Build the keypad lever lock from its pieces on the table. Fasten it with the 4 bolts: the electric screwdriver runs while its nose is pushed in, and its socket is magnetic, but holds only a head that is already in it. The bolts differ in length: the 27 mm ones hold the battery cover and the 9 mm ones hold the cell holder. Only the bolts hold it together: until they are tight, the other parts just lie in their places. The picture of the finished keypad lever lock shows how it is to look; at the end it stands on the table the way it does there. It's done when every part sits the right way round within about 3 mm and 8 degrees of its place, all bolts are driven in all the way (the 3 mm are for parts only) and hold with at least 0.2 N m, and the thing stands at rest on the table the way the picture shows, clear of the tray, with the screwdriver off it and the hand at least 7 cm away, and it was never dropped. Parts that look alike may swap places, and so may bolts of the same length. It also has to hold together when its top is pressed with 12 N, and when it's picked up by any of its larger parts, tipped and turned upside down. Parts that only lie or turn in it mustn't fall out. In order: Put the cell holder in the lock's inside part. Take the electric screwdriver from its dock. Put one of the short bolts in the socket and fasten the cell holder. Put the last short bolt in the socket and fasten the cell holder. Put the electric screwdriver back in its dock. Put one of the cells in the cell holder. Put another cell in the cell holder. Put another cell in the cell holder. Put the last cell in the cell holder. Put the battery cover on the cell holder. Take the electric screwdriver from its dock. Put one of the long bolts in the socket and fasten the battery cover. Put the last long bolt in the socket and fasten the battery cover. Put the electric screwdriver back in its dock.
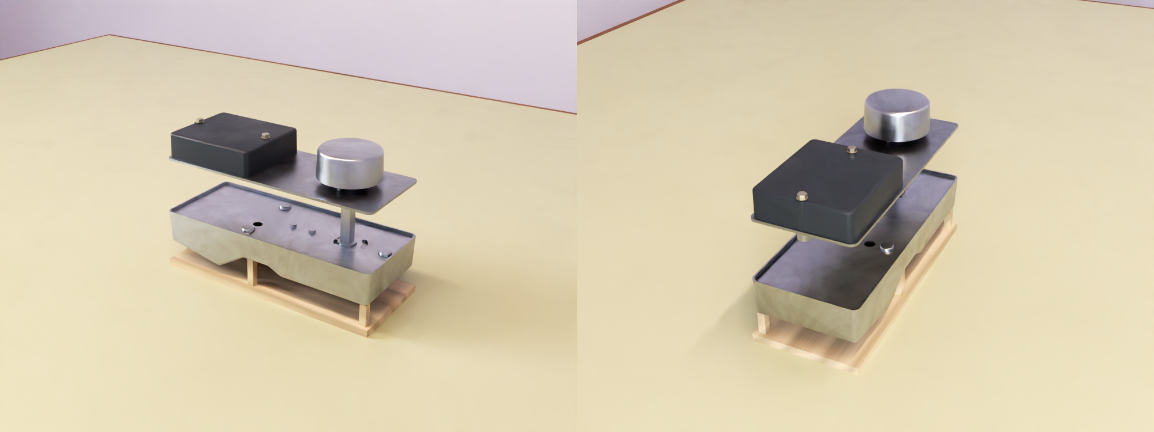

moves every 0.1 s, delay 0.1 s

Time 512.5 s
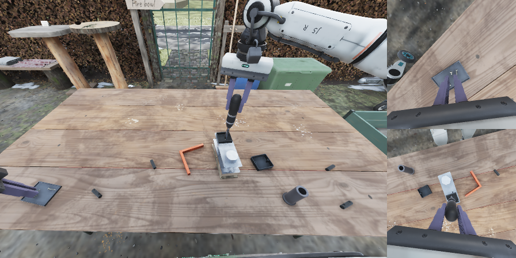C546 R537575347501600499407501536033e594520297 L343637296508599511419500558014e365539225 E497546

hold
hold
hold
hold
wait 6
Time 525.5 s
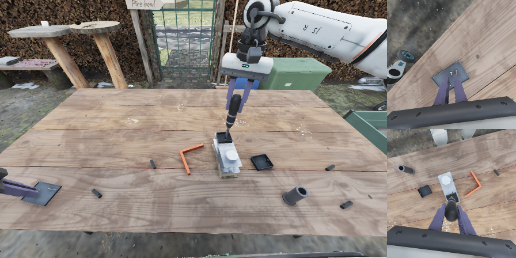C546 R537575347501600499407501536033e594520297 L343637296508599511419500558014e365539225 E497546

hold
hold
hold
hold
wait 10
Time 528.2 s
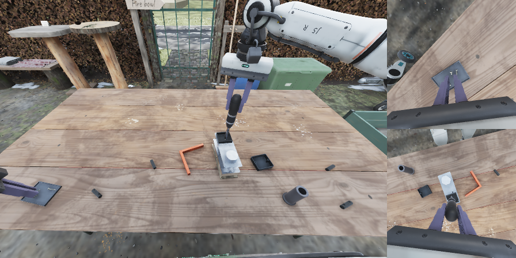C546 R537575347501600499407501536033e594520297 L343637296508599511419500558014e365539225 E497546

hold
hold
hold
hold
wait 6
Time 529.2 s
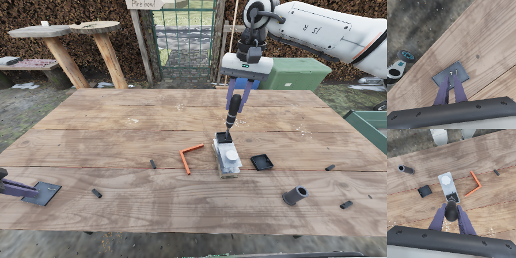C546 R537575347501600499407501536033e594520297 L343637296508599511419500558014e365539225 E497546

hold
hold
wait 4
R499500500
R499501500
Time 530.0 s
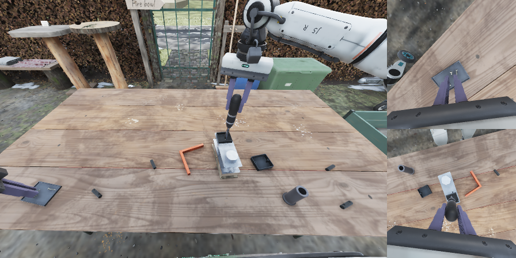C546 R537575347501600499407501536033e594521297 L343637296508599511419500558014e365539225 E497546

R499502500
R499502500
R500501499
R500501499
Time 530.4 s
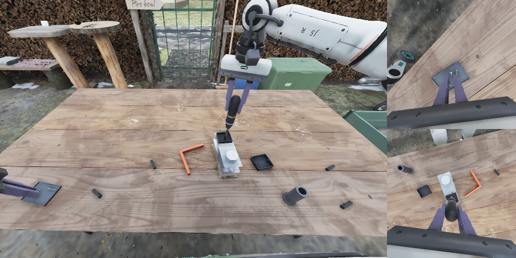C546 R537576347501600499407501536033e594521298 L343637296508599511419500558014e365539225 E497546

R500501500
R500501500
R499502500
R499502499
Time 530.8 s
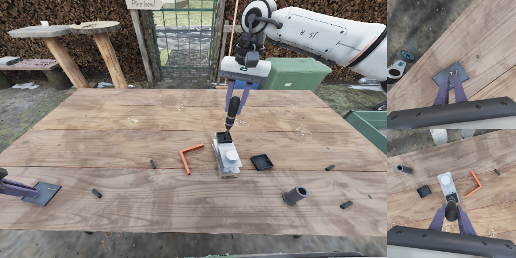C546 R537577347501600499407501536033e594522298 L343637296508599511419500558014e365539225 E497546

R500501499
R500501500
R500502500
R500499500
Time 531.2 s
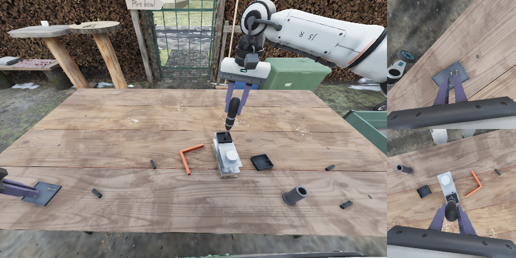C546 R537578347501600499407501536033e594522298 L343637296508599511419500558014e365540225 E497546

hold
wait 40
R499501500
R499503500
R499505500
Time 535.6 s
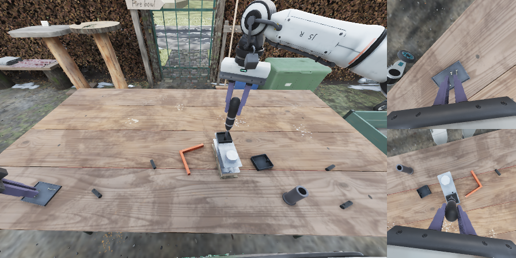C546 R537578347502600499407502536033e594522298 L343637296508599511419500558014e365539225 E497546

R500505500
R500504500
R500505500
hold
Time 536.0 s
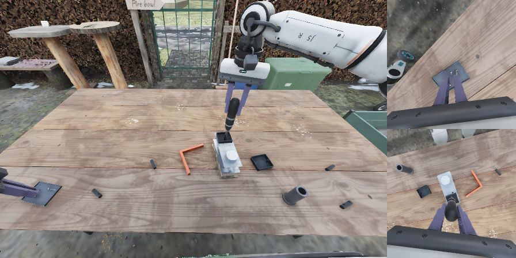C546 R537578347502600500407502536033e594522298 L343637296508599511419500558014e365540225 E497546

hold
R500505500
hold
hold
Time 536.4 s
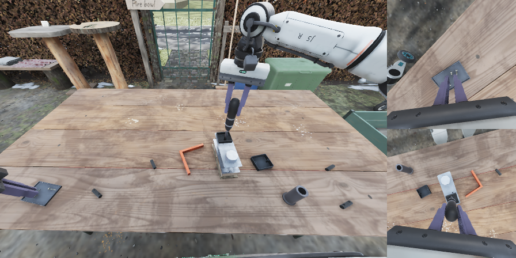C546 R537579347502600500407502536033e594522298 L343637296508599511419500558014e365540225 E497546

R500505500
hold
R500505500
hold
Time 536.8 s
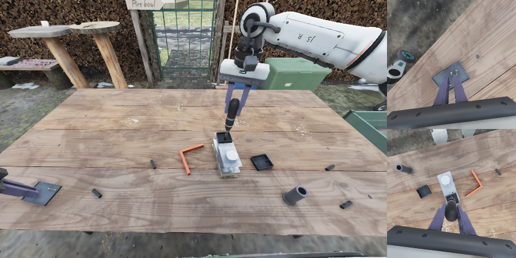C546 R537579347501600500407502536033e594522298 L343637296508599511419500558014e365540226 E497546

R500506500
hold
hold
hold
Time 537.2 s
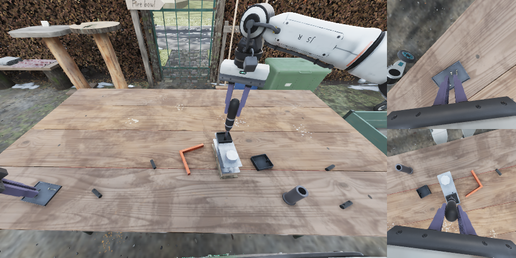C546 R537579347501600500407502536033e594523298 L343637296508599511419500558014e365540226 E497546

hold
hold
hold
R500506500
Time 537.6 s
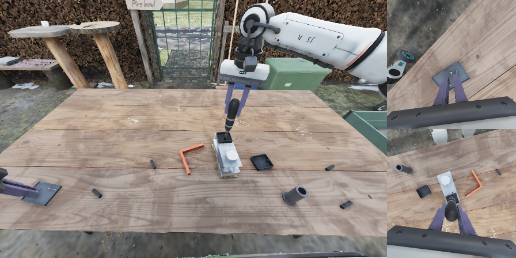C546 R537579347501600500407502536033e594523298 L343637296508599511419500558014e365540226 E497546

hold
hold
hold
hold
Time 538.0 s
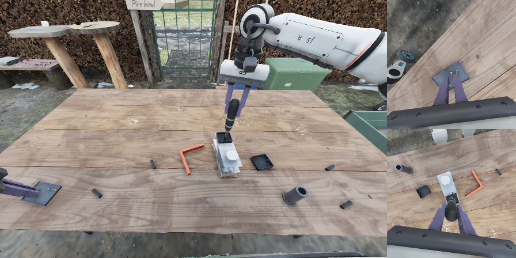C546 R537579347501600500407501536033e594523298 L343637296508599511419500558014e365540226 E497546

hold
R500506500
hold
hold
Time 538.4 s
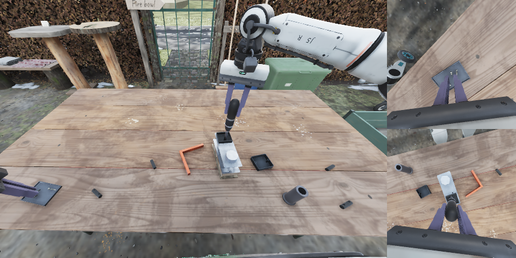C546 R537579347501600500407501536033e594523298 L343637296508599511419500558014e365540226 E497546

hold
hold
hold
R500506500
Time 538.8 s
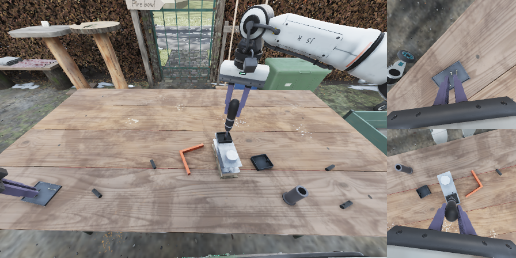C546 R537579347501600500407501536033e594523298 L343637296508599511419500558014e365540226 E497546

hold
hold
hold
hold
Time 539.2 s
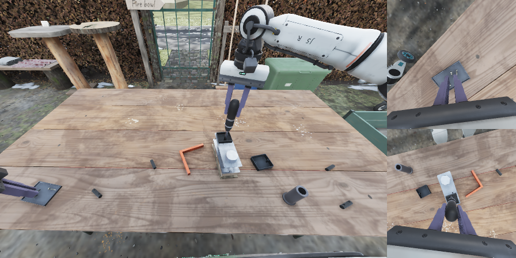C546 R537580347501600500407501536033e594523298 L343637296508599511419500558014e365540226 E497546

hold
Re498531505
hold
hold
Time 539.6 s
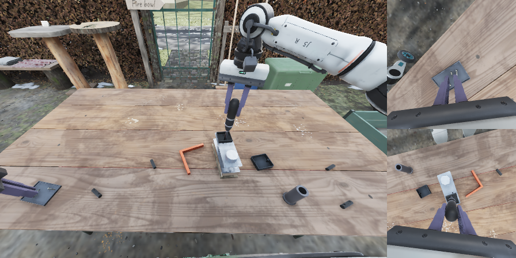C546 R537579348502600500407502536033e593529299 L343637296508599511419500558014e365540225 E497546

hold
hold
hold
hold
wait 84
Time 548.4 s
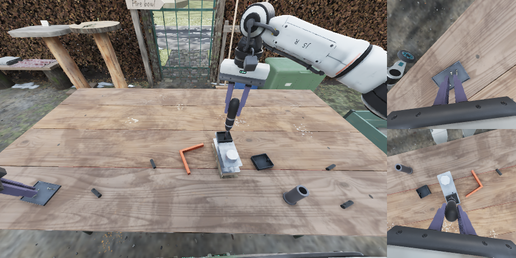C546 R537579347501600500407502536033e594529299 L343636296508599511419500558014e365539225 E497546

hold
hold
hold
hold
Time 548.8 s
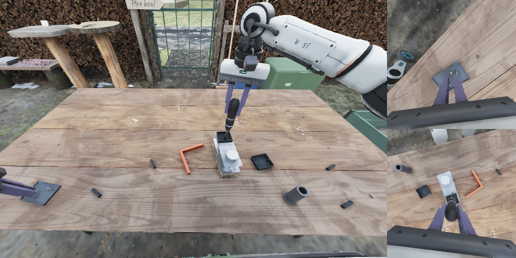C546 R537579347501600500407502536033e594529299 L343636296508599511419500558014e365539225 E497546

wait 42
L500500500500500500495
L500501500
L500503501500501500500
L500505501500501500504
L500506501500501500500
L500506500500502500500
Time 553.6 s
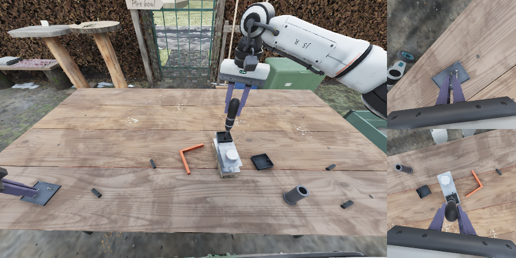C546 R537579347501600500407502536033e594529299 L343638296508599512419500559008e365540226 E497546

L500505500
L500505501
L501505501500501500500
L501505501
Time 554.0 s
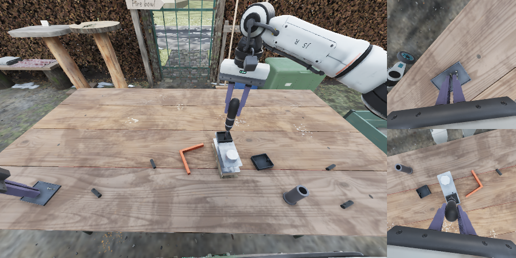C546 R537579347501600500407502536033e594529299 L343640296509599511421500561008e365540227 E497546

L500504501
L499503500
L499503500
L500503500
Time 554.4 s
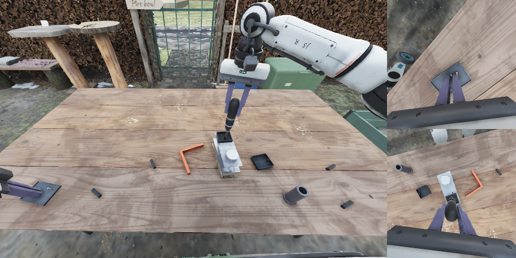C546 R537579347501600500407501536033e594529299 L343642296509599511421500561008e365541228 E497546

R500499501 L500500500
hold
hold
hold
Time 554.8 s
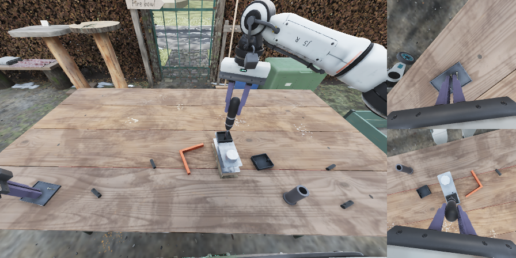C546 R537578347502600499407502536033e593528299 L343642296509599511421500561008e365541228 E497546

R500503500
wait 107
L500500501500500500497
hold
hold
L500500500500500500504
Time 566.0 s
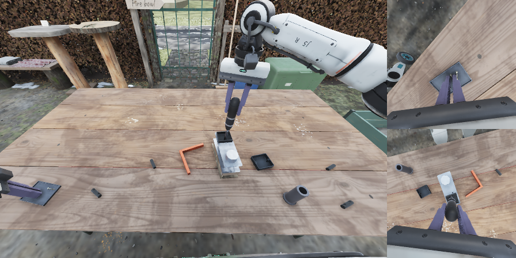C546 R537578347502600499407502536033e593529299 L343642296509599511421500561002e365541228 E497546

L500500500500500500497
hold
hold
L500501500500500500504
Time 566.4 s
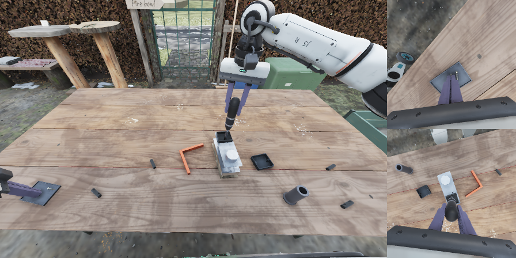C546 R537578347502600499407502536033e593529299 L343641296509599511421500561001e365541228 E497546

hold
L500500500500500500490
L500500500500500500504
hold
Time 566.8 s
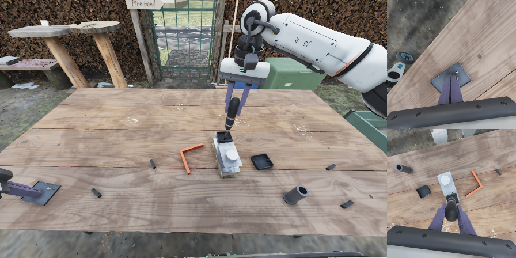C546 R537578347502600499407502536033e593529299 L343642296509599512421500561002e365541228 E497546

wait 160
R500502500
L500498500
R500500501 L502494500500501500500
R500498500 L506489501500503500500
R500496500e501492498 L514484502500508499500
